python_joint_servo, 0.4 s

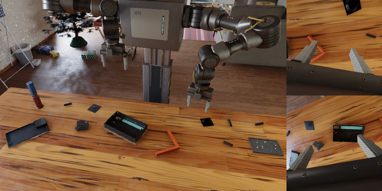R joints 112 19 -93 135 -78 17 -152, 368 -124 357, 0 0 -100, 1 100 0, 110. L joints 103 49 -123 127 -66 -7 150, 403 327 203, -1 0 -100, 23 97 0, 81. Torso joints 817. Base. Camera 1221 291 892, -75 -23 -62, -28 96 -2
right.servo_j([1.947, 0.333, -1.623, 2.358, -1.364, 0.301, -2.659])
right.gripper.move(0.110)
left.servo_j([1.797, 0.857, -2.148, 2.216, -1.155, -0.113, 2.627])
left.gripper.move(0.081)
torso.move(0.817)
base.move(0.000, 0.000, 0.000)

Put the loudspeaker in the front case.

right.servo_j([1.933, 0.329, -1.629, 2.360, -1.365, 0.283, -2.656])
left.servo_j([1.590, 1.057, -2.196, 2.261, -1.073, -0.362, 2.325])
left.gripper.move(0.075)
torso.move(0.823)
